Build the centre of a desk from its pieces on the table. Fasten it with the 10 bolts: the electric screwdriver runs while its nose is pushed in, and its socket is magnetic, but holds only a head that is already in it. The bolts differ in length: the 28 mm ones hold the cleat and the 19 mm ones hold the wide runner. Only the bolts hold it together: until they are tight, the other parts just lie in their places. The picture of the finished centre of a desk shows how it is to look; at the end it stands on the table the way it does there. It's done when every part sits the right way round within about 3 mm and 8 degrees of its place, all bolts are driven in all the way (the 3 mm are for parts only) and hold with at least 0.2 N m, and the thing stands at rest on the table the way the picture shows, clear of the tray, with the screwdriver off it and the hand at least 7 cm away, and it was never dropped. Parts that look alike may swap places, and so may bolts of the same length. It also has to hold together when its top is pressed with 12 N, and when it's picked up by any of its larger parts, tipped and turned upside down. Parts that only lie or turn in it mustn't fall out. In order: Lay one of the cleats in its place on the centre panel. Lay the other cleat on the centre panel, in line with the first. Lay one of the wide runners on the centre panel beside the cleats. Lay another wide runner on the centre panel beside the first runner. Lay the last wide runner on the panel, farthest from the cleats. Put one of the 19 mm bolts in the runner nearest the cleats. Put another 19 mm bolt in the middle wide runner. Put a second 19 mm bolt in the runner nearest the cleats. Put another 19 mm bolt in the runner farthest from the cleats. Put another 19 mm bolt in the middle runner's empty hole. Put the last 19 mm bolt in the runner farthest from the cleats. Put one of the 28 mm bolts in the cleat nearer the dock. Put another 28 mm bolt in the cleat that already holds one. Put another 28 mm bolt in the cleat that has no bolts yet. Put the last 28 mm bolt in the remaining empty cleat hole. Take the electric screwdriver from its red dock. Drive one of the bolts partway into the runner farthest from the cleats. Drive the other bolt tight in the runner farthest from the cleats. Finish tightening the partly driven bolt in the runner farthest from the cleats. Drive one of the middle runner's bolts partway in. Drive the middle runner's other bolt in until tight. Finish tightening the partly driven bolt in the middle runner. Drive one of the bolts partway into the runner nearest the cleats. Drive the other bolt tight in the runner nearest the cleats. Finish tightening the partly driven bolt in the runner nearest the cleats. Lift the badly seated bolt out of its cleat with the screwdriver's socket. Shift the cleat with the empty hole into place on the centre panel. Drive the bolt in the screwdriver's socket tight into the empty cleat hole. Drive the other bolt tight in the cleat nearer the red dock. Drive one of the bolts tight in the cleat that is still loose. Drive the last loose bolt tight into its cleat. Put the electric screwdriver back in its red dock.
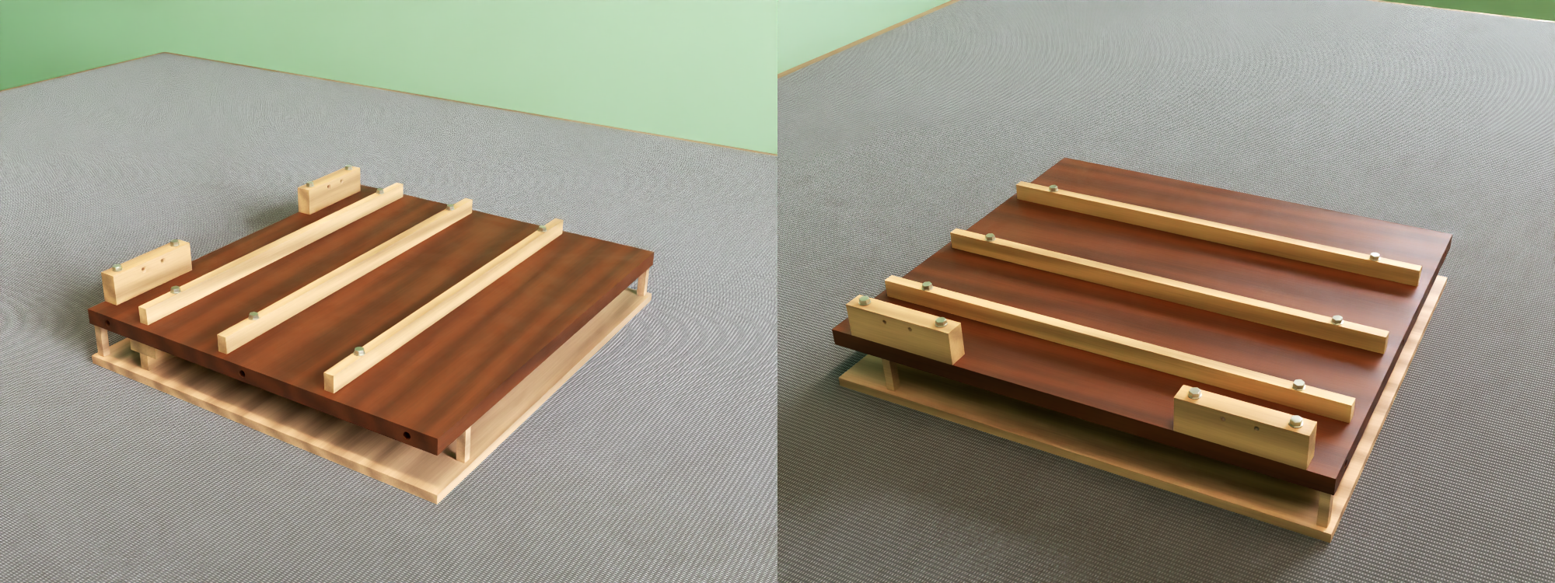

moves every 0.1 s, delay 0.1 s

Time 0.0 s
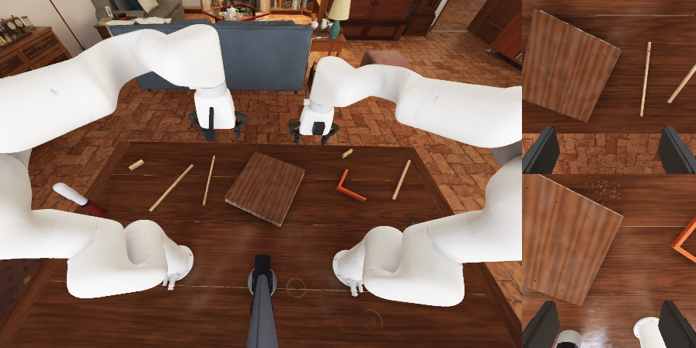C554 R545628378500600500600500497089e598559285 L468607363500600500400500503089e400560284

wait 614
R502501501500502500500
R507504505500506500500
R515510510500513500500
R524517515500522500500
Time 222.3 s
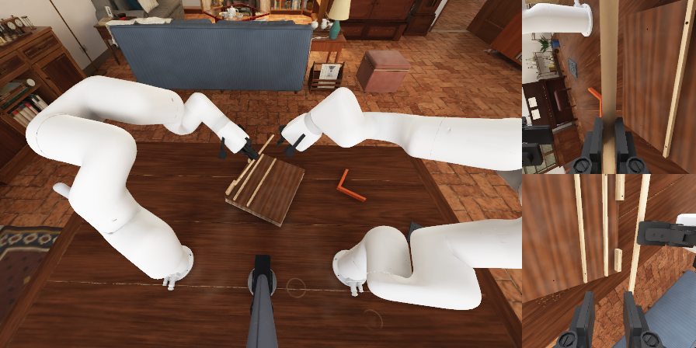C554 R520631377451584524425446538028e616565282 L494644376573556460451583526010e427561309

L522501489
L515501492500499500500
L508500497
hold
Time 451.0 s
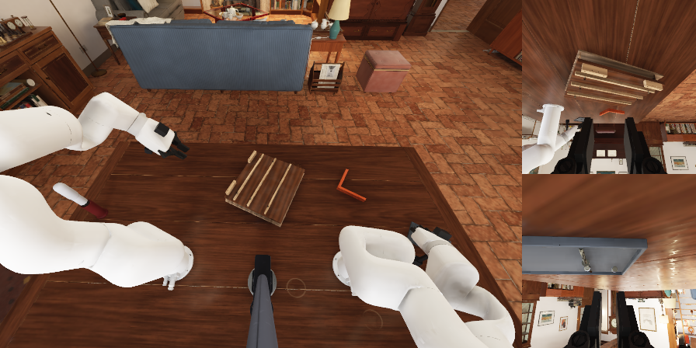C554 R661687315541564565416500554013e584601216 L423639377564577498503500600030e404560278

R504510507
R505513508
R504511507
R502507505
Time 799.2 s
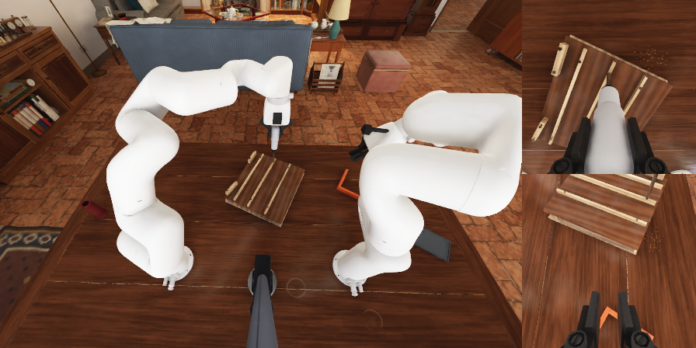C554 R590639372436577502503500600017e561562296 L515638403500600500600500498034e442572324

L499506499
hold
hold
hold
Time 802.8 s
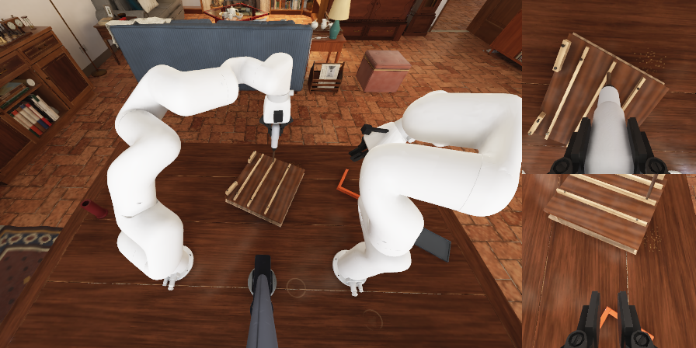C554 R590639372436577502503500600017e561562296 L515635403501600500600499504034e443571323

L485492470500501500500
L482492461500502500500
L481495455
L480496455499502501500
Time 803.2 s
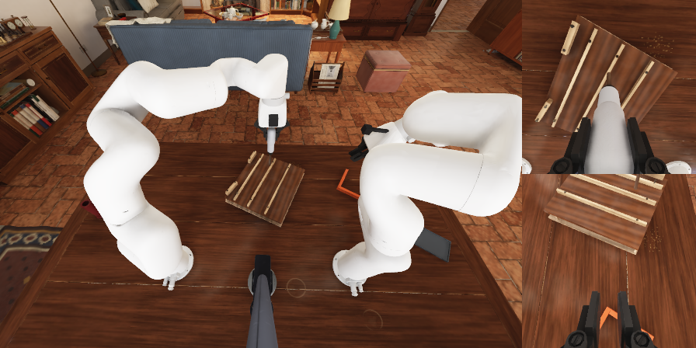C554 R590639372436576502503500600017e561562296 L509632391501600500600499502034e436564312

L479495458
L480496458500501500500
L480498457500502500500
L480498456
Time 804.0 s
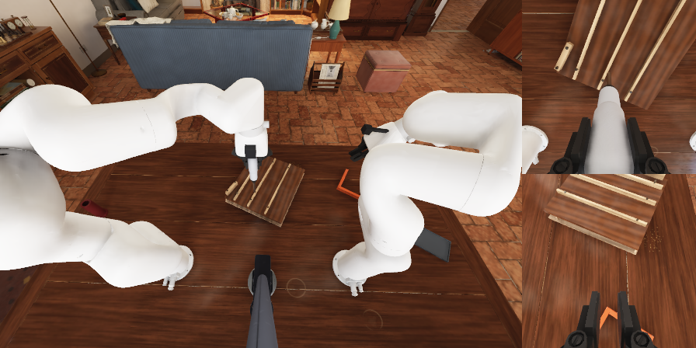C554 R590639372436576502503500600017e561562296 L491631353501600500600499498034e416559278

L495499492
hold
hold
hold
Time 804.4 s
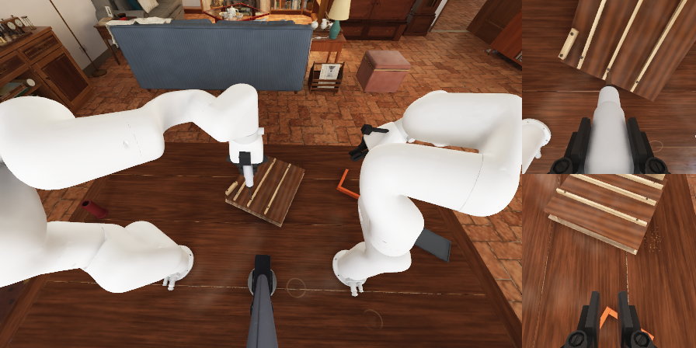C554 R590639372436577502503500600017e561562296 L489631348501600499600499498034e413559274

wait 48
L500500500
L500502501
L500504501
L500505501
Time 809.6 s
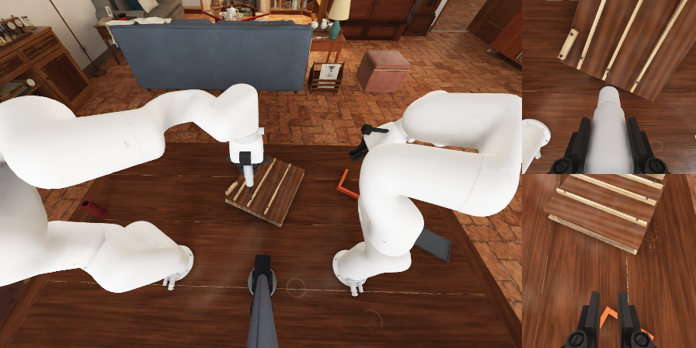C554 R590639372436577502503500600017e561562296 L489631349501600500600499498034e413559274

L500504501
L500503501
L500503501
L500503501
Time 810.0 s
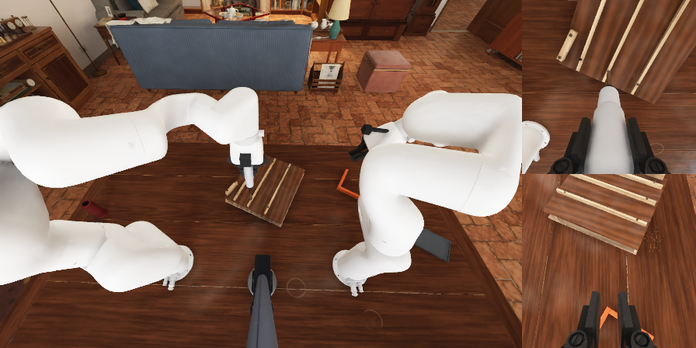C554 R590639372436577502503500600017e561562296 L489633349501600499600499498034e413559274

L499503501
hold
hold
L500499500
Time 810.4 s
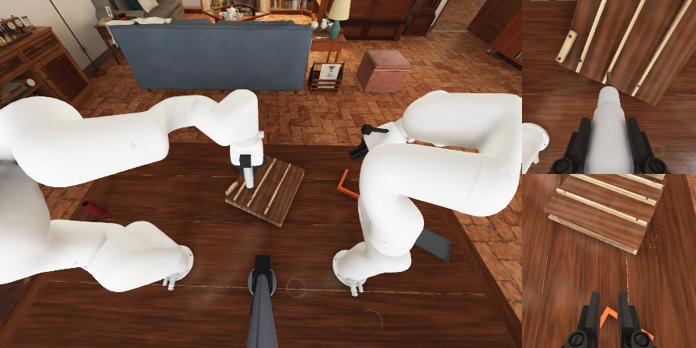C554 R590639372436577502503500600017e561562296 L489635350501600499600499498034e413559275

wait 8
L500500500
hold
L500500500
hold
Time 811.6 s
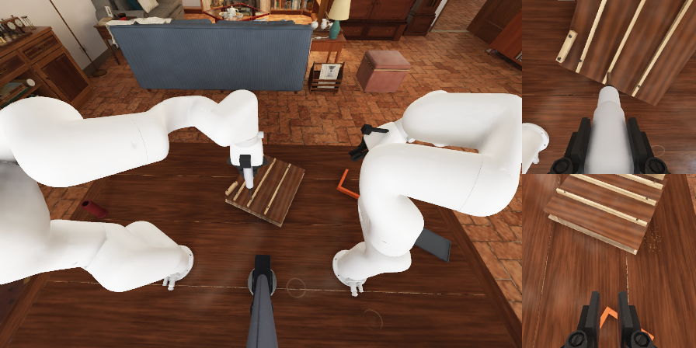C554 R590639372436577502503500600017e561562296 L489635350501600499600499498034e413559275

L500500500
hold
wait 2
L501500500
hold
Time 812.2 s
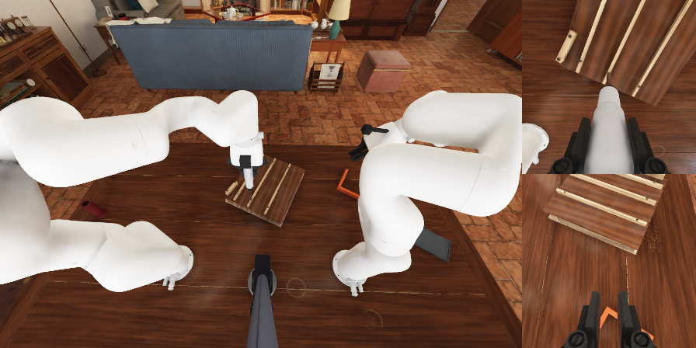C554 R590639372436577502503500600017e561562296 L489636350501600499600499498034e413559275

L500500500500501500500
hold
hold
L500500500
hold
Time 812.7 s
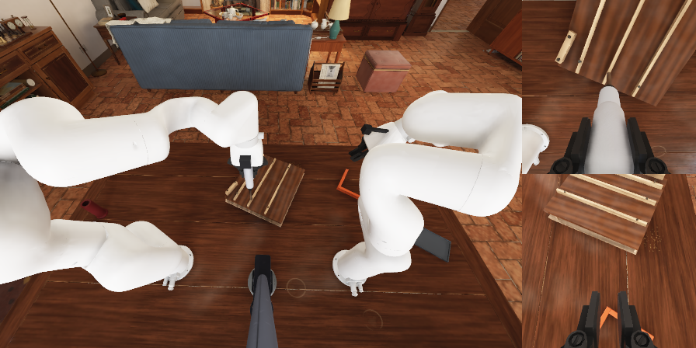C554 R590639372436577502503500600017e561562296 L489636350501600499600499497034e414559275

hold
L500500500
hold
hold
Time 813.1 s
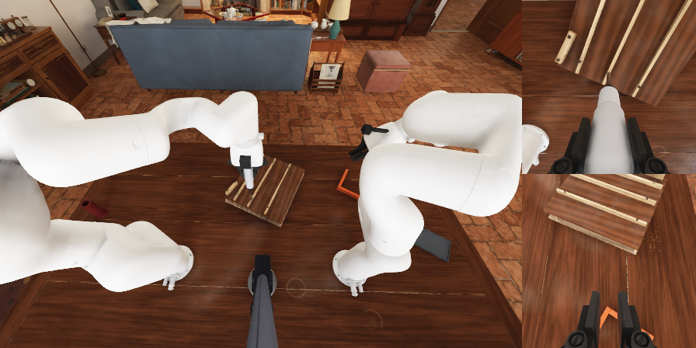C554 R590639372436577502503500600017e561562296 L489636350501600500600499497034e414559275

hold
hold
hold
hold
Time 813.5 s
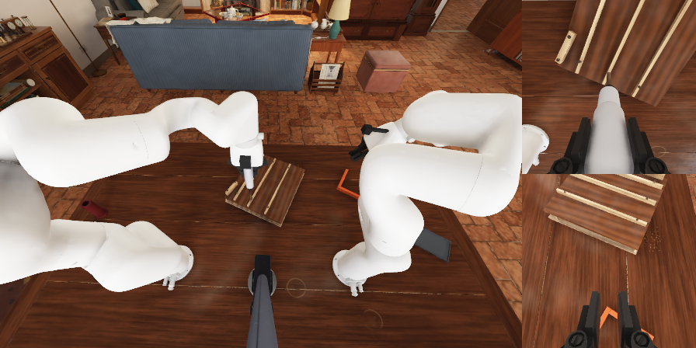C554 R590639372436577502503500600017e561562296 L489636350501600500600499497034e414559275

hold
hold
Le507501493
hold
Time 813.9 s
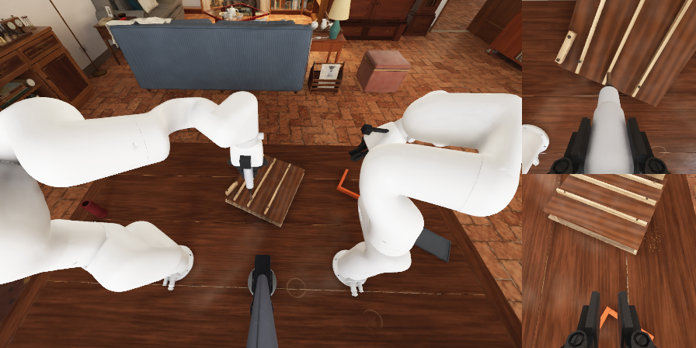C554 R590639372436577502503500600017e561562296 L489636350501600500600499497034e413559275

hold
hold
hold
L499500499
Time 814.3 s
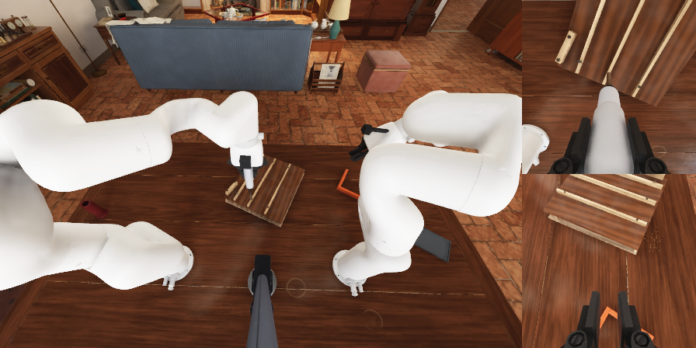C554 R590639372436577502503500600017e561562296 L489636350501600500600499497034e415559273

hold
L500499499
hold
L502499500
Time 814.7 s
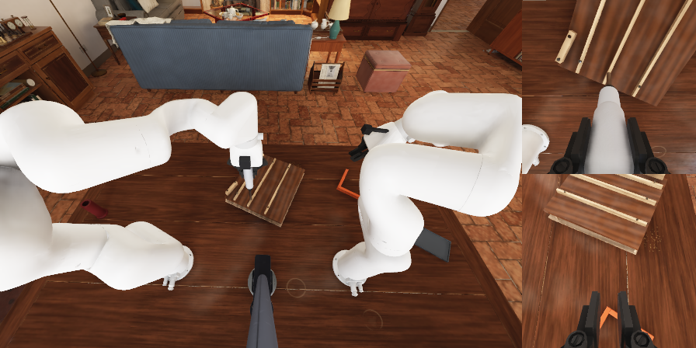C554 R590639372436577502503500600017e561562296 L488636349501600500600499497034e415560273

L501500501
hold
L500499501
L500499501
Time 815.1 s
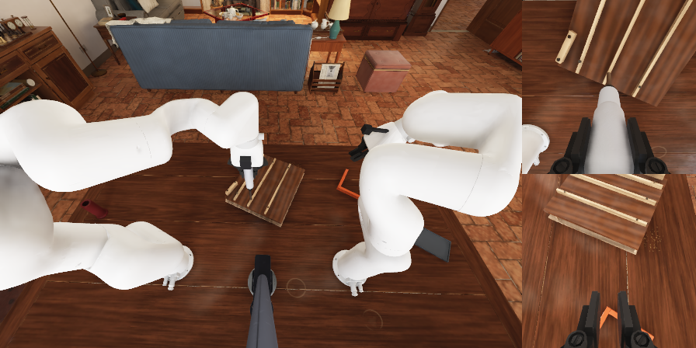C554 R590639372436577502503500600017e561562296 L489636350500600500600500497034e415559273

L499500501
L499500500
hold
L500500499
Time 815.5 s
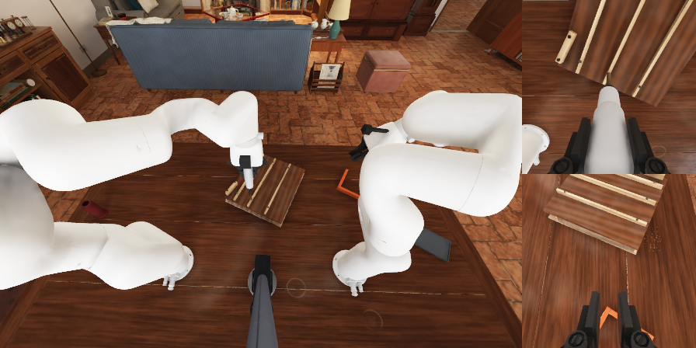C554 R590639372436577502503500600017e561562296 L488636350501600499600499497034e415559273

hold
hold
hold
hold
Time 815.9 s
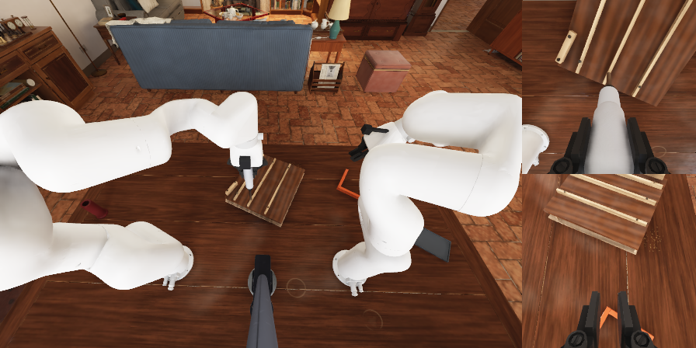C554 R590639372436577502503500600017e561562296 L488636349501600500600499497034e415559273

hold
hold
L501499500
hold
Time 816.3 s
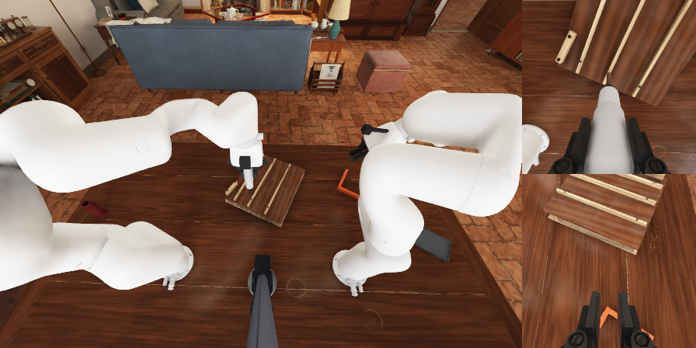C554 R590639372436577502503500600017e561562296 L488636349501600500600499497034e415559273

hold
hold
hold
L500500500
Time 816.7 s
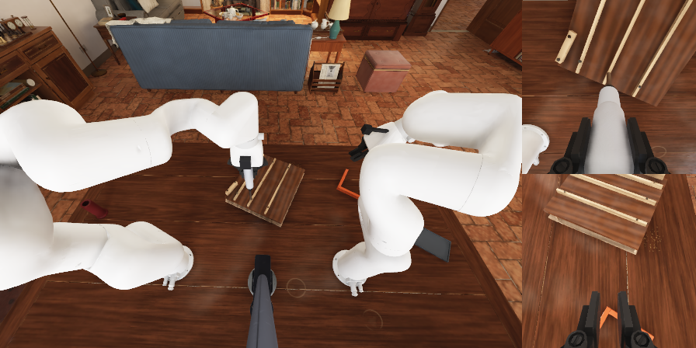C554 R590639372436577502503500600017e561562296 L489636349500600500600500497034e415559273

L500502500
L499503500
L499504500
hold
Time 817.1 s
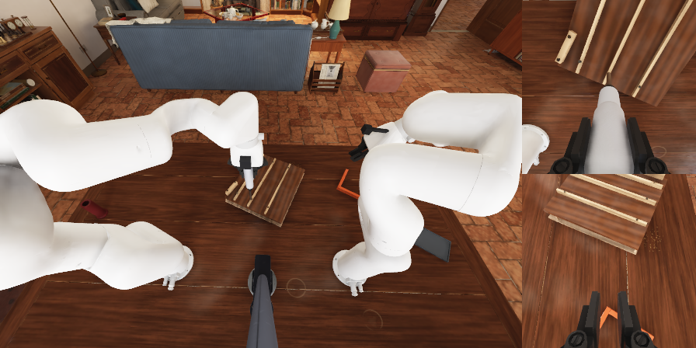C554 R590639372436577502503500600017e561562296 L489636350500600500600500497034e415559273

L499504499
hold
hold
hold
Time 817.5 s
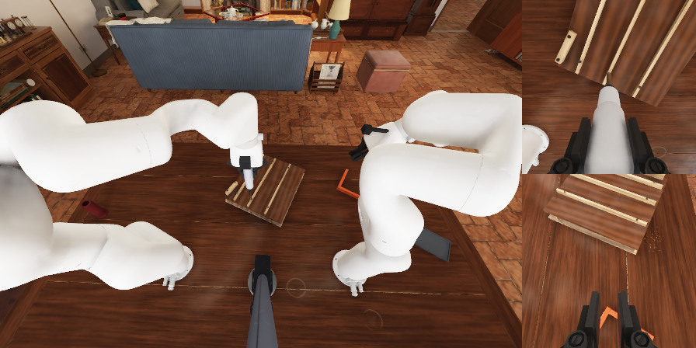C554 R590639372436577502503500600017e561562296 L488637350501600500600499497034e415559273

L500504499
hold
L499504500
hold
